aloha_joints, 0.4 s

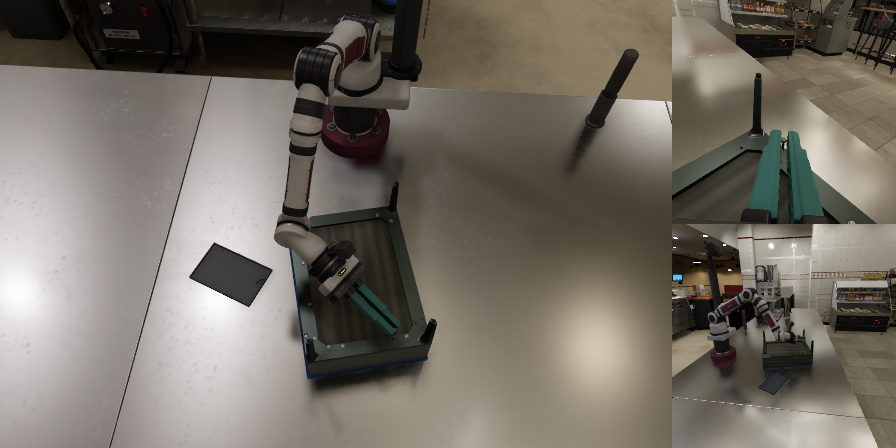R joints 12 56 93 80 71 11, 561 97 129, 55 76 -34, 82 -57 4, 6. Camera 981 36 1108, -54 -5 -84, -8 100 0
[0.206, 0.973, 1.620, 1.397, 1.247, 0.196, 0.07]

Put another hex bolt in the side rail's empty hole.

[0.203, 1.008, 1.621, 1.435, 1.250, 0.131, 0.00]
